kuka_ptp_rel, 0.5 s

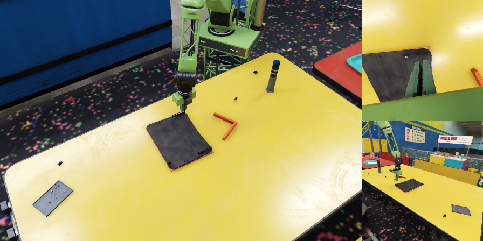R joints -10 43 119 -18 24 144, 729 89 821, -6 -14 -99, -89 45 -1, 5. Torso joints 630. Base. Camera 1711 662 1971, -58 -35 -73, -49 87 -3

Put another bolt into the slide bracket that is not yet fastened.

PTP_REL {A1 -0.31, A2 1.12, A3 0.74, A4 0.50, A5 -0.70, A6 5.05}
GRIP(0.0)
